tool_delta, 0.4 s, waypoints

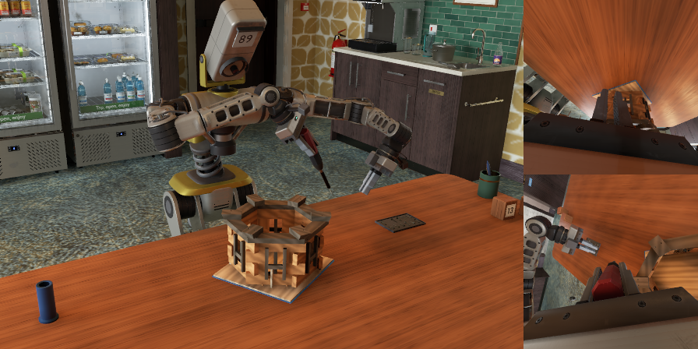R 151 478 1546, 64 75 15, -32 44 -84, 30. L 338 655 1669, -49 85 -19, 22 -9 -97, 12. Base. Camera 827, 0 34 94, 100 -1 0

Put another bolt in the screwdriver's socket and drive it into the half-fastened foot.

R500476461460479491470 L573459495510522549500 B500500500
